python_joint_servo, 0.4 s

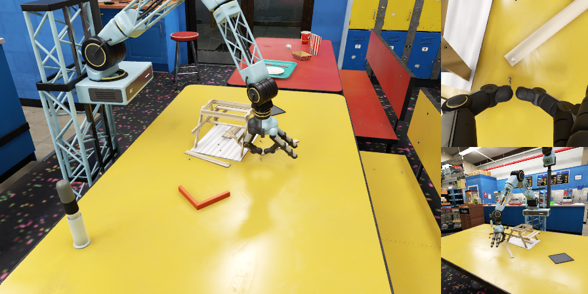R joints 7 50 -12 100 33 34 -45, 728 -142 39, 6 15 -99, 100 2 6, 3, tips 0 -15 157, 30 124 158, 0 12 159, -30 120 161. Torso joints 510. Base. Camera 729 -1325 729, -13 86 -49, 99 14 -1
arm.servo_j([0.122, 0.865, -0.205, 1.750, 0.581, 0.597, -0.778])
arm.gripper.move(0.003)
arm.move_thumb(0.000, -0.015, 0.157)
arm.move_index(0.030, 0.124, 0.158)
arm.move_middle(0.000, 0.012, 0.159)
arm.move_ring(-0.030, 0.120, 0.161)
torso.move(0.510)
base.move(0.000, 0.000, 0.000)

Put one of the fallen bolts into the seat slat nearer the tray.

arm.servo_j([0.146, 0.876, -0.195, 1.746, 0.588, 0.612, -0.850])
arm.gripper.move(0.004)
arm.move_thumb(0.000, -0.016, 0.158)
arm.move_index(0.030, 0.124, 0.157)
arm.move_middle(0.000, 0.012, 0.160)
arm.move_ring(-0.030, 0.124, 0.157)
